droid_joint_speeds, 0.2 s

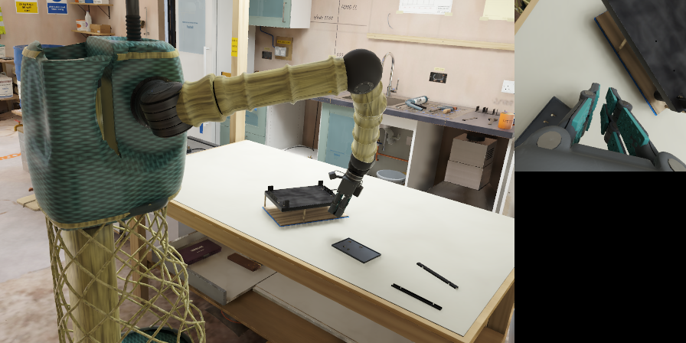R joints 111 36 31 97 135 43 83, 717 -238 99, -15 28 -95, 87 50 1, 14. Torso joints 740. Base. Camera -385 -1392 800, 51 79 -34, 85 -53 4

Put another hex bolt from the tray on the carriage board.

[-0.20, 0.45, 0.04, -0.13, 0.30, -0.13, 0.10, 0.88, 0.000, 0.000, 0.000, 0.00]
